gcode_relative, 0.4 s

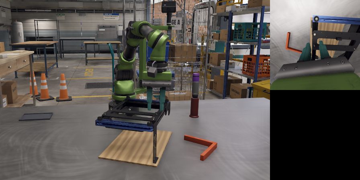R 410 -334 181, -2 0 -100, -84 -55 2, 30. Camera 859 -1052 431, -58 78 -22, 80 60 0

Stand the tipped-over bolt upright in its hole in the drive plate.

G91 G1 X0.8 Y-0.3 Z-1.0 A0.2 B-1.0 C-2.0 S30.3
